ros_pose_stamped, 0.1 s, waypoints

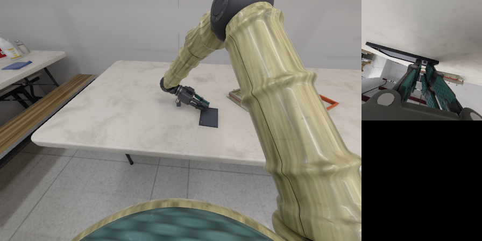R 730 -57 793, -16 -88 -44, 98 -18 0, 13. Base. Head 6 44. Camera 131 9 1257, 71 8 -70, 11 -99 0
pose: {position: {x: 0.7300, y: -0.0567, z: 0.7932}, orientation: {x: 0.652, y: 0.544, z: -0.405, w: 0.339}}
gripper: {position: 0.0128}
base: {forward: 0.0000, left: 0.0000, turn_left: 0.000}
head: {pan: 0.109, tilt: 0.775}

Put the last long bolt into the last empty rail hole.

pose: {position: {x: 0.7302, y: -0.0574, z: 0.7922}, orientation: {x: 0.654, y: 0.542, z: -0.406, w: 0.337}}
gripper: {position: 0.0069}
head: {pan: 0.104, tilt: 0.776}
